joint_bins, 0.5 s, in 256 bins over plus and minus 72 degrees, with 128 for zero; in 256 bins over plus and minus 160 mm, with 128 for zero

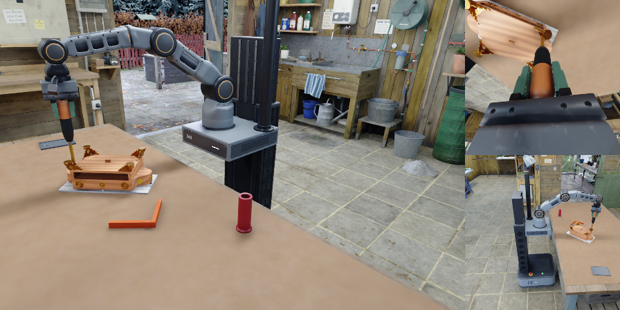R joints 7 48 52 0 80 -82, 649 -75 277, 0 -1 -100, 97 -26 0, 34. Torso joints 500. Base. Camera 949 977 549, -66 -65 -39, -71 70 3

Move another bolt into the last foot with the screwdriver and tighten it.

128 128 128 128 128 128 54 128 128 128 128
